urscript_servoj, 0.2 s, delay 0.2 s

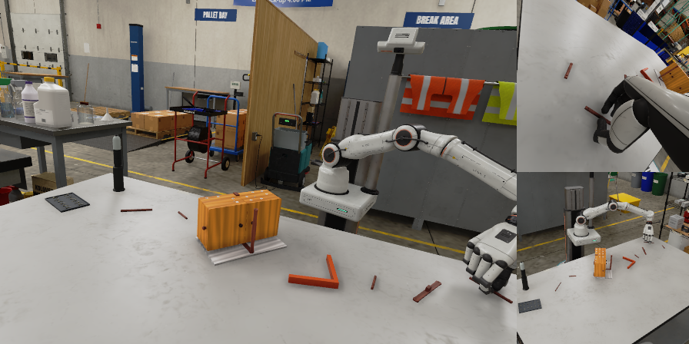R joints -69 59 50 -66 96 80, 445 629 -1, 0 0 -100, 87 -50 0, 3, tips 25 49 155, 25 85 157, 9 62 105, -14 57 94, -30 55 85. Torso joints 380. Base. Camera 1416 439 503, -80 -52 -30, -56 82 10
servoj([-1.2058, 1.0270, 0.8806, -1.1569, 1.6755, 1.3928])
rq_move(249)
set_thumb([0.025, 0.049, 0.155])
set_index([0.025, 0.085, 0.157])
set_middle([0.009, 0.062, 0.105])
set_ring([-0.014, 0.057, 0.094])
set_little([-0.030, 0.055, 0.085])
set_torso([0.380])
set_base([0.000, 0.000, 0.0000])

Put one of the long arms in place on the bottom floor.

servoj([-1.2058, 1.0236, 0.8845, -1.1558, 1.6724, 1.3948])
rq_move(255)
set_thumb([0.025, 0.053, 0.155])
set_index([0.026, 0.080, 0.157])
set_middle([0.009, 0.061, 0.105])
set_ring([-0.014, 0.057, 0.093])
set_little([-0.030, 0.056, 0.085])
